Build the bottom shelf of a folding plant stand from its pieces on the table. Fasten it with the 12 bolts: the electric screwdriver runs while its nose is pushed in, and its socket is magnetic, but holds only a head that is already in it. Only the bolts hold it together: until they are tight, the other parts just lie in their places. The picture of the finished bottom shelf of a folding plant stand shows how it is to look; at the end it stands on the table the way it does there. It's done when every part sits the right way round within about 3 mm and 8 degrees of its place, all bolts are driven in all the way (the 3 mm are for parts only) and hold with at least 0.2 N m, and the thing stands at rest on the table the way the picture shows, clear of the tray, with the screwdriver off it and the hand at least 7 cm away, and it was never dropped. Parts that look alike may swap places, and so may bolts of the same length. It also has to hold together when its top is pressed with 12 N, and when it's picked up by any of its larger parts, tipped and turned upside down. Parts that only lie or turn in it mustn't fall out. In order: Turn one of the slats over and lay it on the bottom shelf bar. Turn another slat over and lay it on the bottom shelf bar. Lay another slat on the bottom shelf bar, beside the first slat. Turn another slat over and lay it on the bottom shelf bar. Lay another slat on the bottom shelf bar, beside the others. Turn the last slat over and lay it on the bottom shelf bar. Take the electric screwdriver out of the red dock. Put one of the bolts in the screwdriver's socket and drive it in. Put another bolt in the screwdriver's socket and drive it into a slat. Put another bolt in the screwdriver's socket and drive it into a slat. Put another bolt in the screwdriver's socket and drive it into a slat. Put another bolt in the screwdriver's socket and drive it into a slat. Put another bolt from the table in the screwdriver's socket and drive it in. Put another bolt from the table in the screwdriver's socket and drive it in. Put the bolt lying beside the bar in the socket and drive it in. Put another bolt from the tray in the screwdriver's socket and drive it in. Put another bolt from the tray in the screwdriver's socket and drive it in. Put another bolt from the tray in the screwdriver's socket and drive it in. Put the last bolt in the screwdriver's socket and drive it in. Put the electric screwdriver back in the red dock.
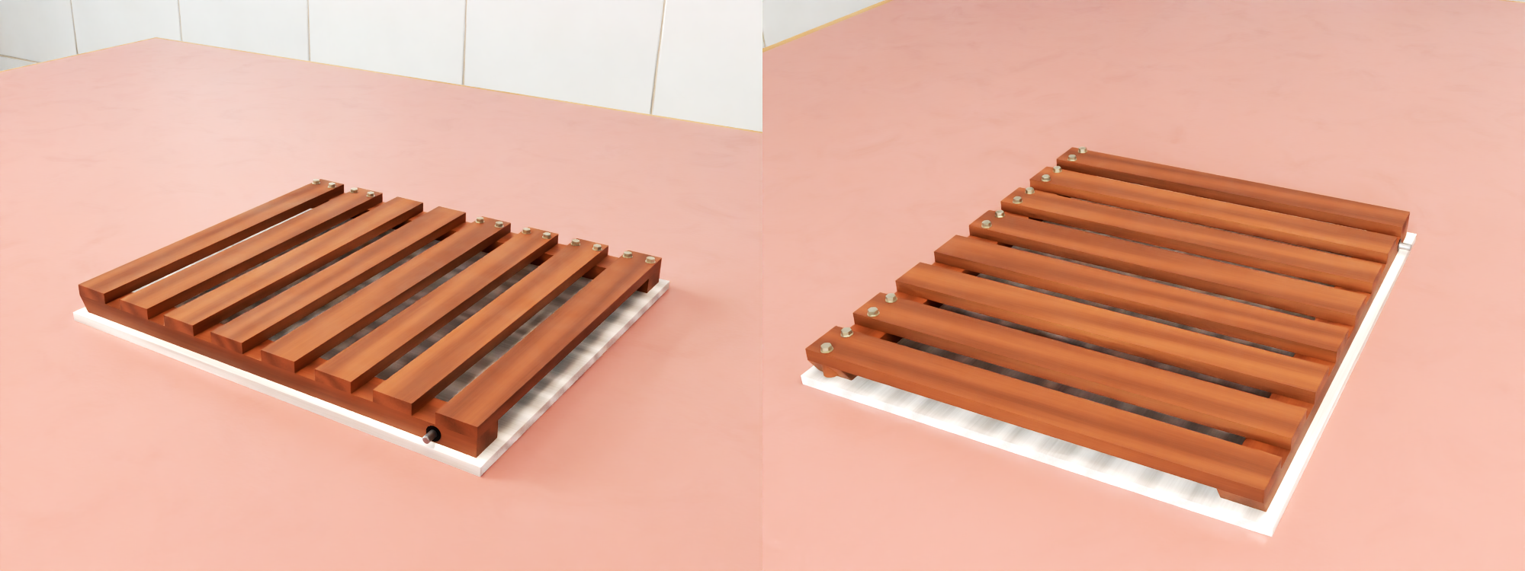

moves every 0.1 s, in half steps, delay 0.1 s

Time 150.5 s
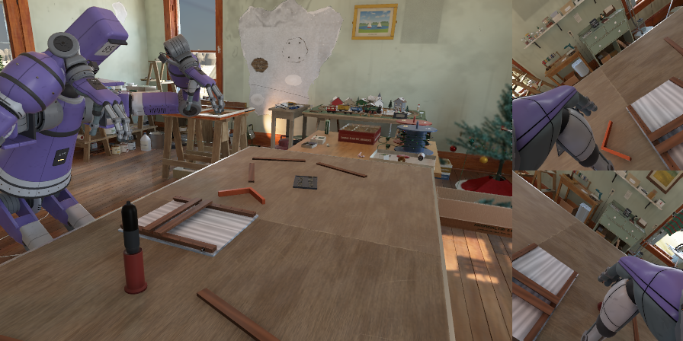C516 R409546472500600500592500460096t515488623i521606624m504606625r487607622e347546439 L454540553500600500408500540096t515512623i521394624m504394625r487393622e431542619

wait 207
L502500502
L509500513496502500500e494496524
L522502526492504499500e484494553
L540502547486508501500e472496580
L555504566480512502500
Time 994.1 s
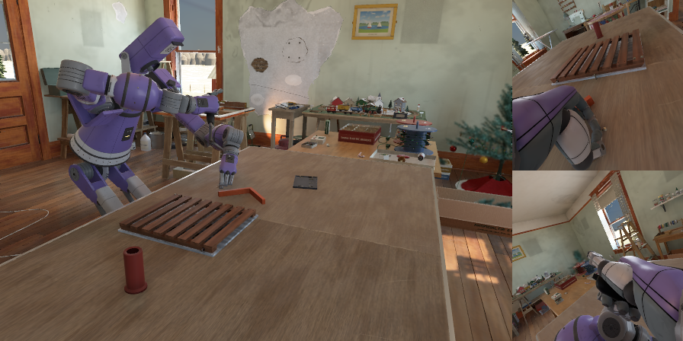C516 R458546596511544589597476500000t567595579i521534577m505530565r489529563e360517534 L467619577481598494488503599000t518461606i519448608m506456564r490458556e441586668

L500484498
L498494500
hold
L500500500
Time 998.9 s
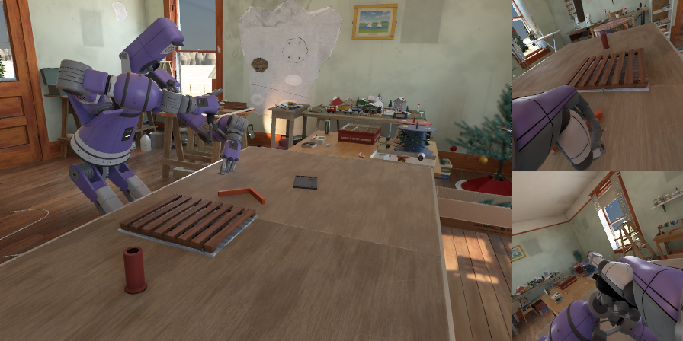C516 R458546596511544589597476500000t567595579i521534577m505530565r489529563e360517534 L468606578473596491484504599000t518460606i519448608m506455563r490457556e444581668

L513470517491488535500
L513472517491488535500
L513474517491488533500
L513472519491486535500
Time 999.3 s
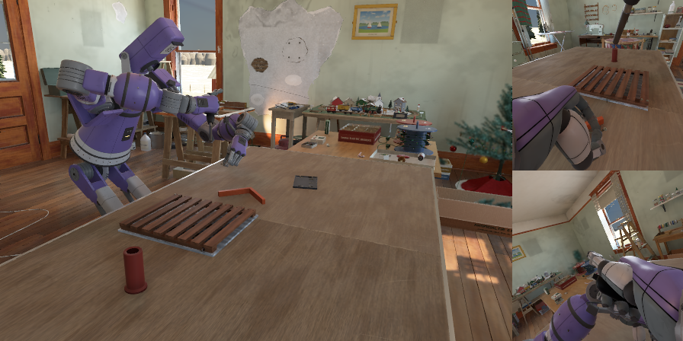C516 R458546596511544589597476500000t567595579i521534577m505530565r489529563e360517534 L470599582450585482474505596000t518460606i519448608m506455563r490457556e445581670

L513472517491488533500
L513472517491488533500
L511472517491488535500
L511474519491488535500
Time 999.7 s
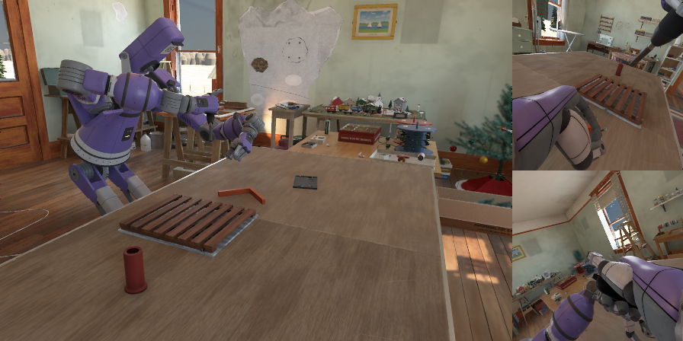C516 R458546596511544589597476500000t567595579i521534577m505530565r489529563e360517534 L472592585433568471464504593000t518460606i519448608m506455563r490457556e446581672

L513474517491488533500
L513474517491488535500
L511474517493488534500
L511472517491488535500
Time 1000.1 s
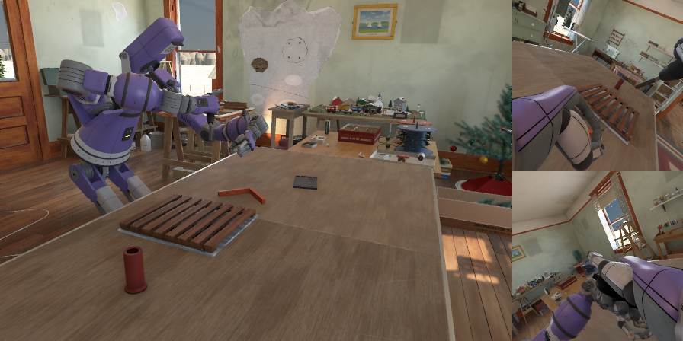C516 R458546596511544589597476500000t567595579i521534577m505530565r489529563e360517534 L474585589420544459454498589000t518460606i519448608m506455563r490457556e445582674

L509472517491488533500
L509474517491488533500e493516517
L509476517491488533500
L507478513492490527500
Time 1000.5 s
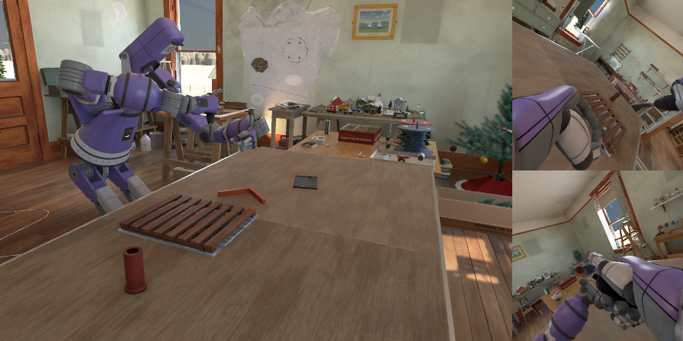C516 R458546596511544589597476500000t567595579i521534577m505530565r489529563e360517534 L476579592416523451448492585000t518460606i519448608m506455563r490457556e444586676

L505484510494492522500e495510514
L502490506497496512500
hold
hold
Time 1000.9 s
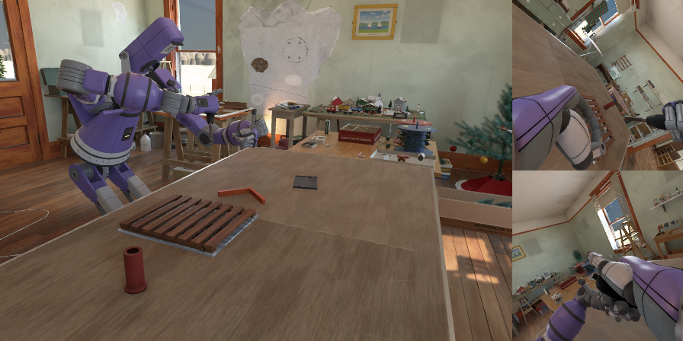C516 R458546596511544589597476500000t567595579i521534577m505530565r489529563e360516534 L478574594417504444444486582000t518460606i519448608m506455563r490457556e443588679

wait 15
Lt502485491
hold
hold
Li503515488
hold
hold
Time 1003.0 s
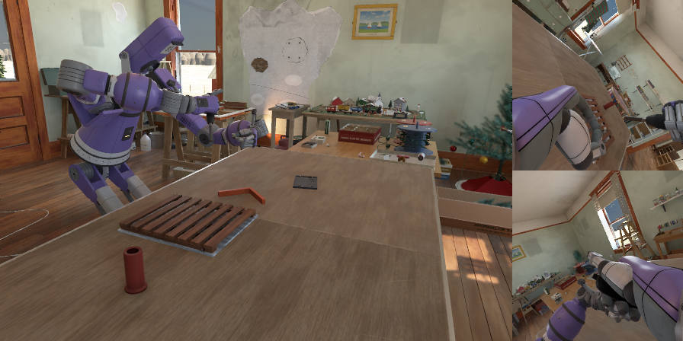C516 R458546596511544589597476500000t567595579i521534577m505530565r489529563e360516534 L477574594417504444444486582000t518460606i519448608m506455563r490457556e443588679

hold
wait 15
R502492498504500500500
R504486498510500499500
R510476497520498500500
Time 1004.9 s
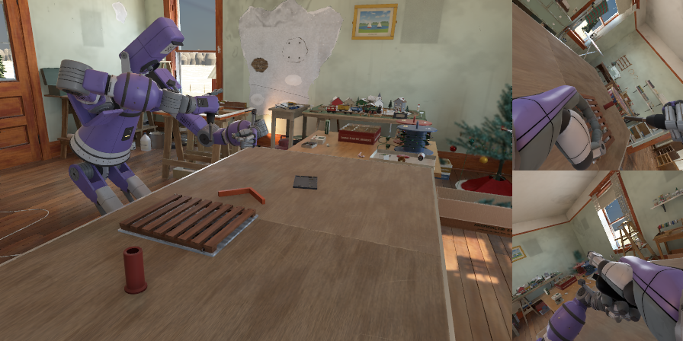C516 R458546596511543590597476500000t567595579i521534577m505530565r489529563e360517533 L477574594417504444444486582000t518460606i519448608m506455563r490457556e443588679

R514468495530496500500
R517464493534498499500
R517462493534498499500
R516460495536498499500
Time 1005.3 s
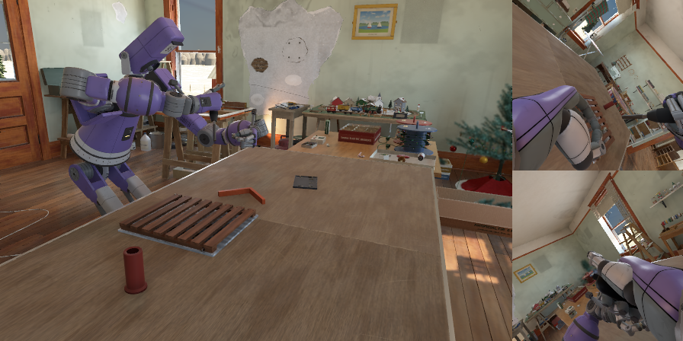C516 R460540595509527596597477497000t567595579i521534577m505530565r489529563e363522533 L477574594417504444444486582000t518460606i519448608m506455563r490457556e443588679

R516460495536498499500
R516462495536498499500
R516464495536498499500
R516464497536498499500
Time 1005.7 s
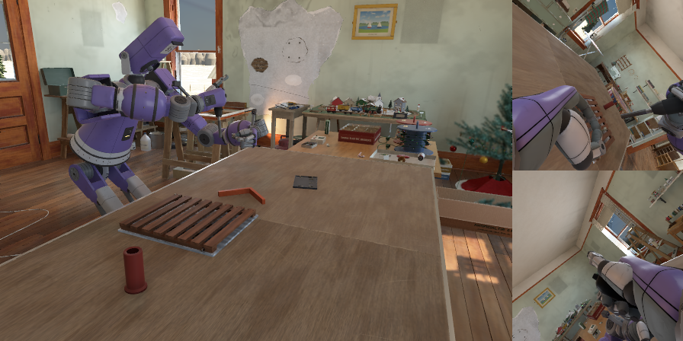C516 R464529594507497600597477492000t567595579i521534577m505530565r489529563e367529533 L478574594417504444444486582000t518460606i519448608m506455563r490457556e443588679

R518462499536498499500
R518462497534498499500
R518462497536498499500
R516468499536498499500
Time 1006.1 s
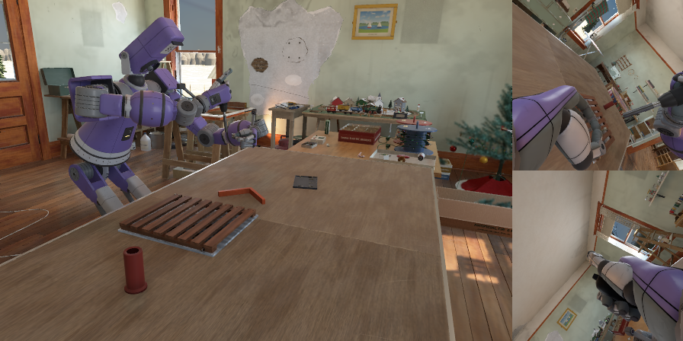C516 R468521594506474596597479488000t567595579i521534577m505530565r489529563e371535534 L477574594417504444444486582000t518460606i519448608m506455563r490457556e443588679

R514474501534498501500
R514498505526498500500
R511526511516500499500e521530512
R509538511
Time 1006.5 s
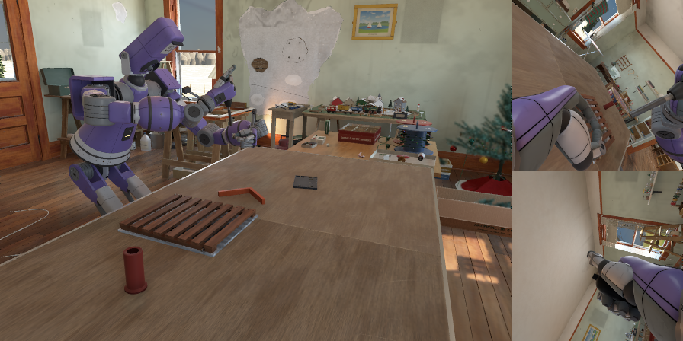C516 R471515593504449586597482485000t567595579i521534577m505530565r489529563e376542536 L477574594417504444444486582000t518460606i519448608m506455563r490457556e443588679

R505532508502500500500
R504520506 L500500500
hold
R500500502
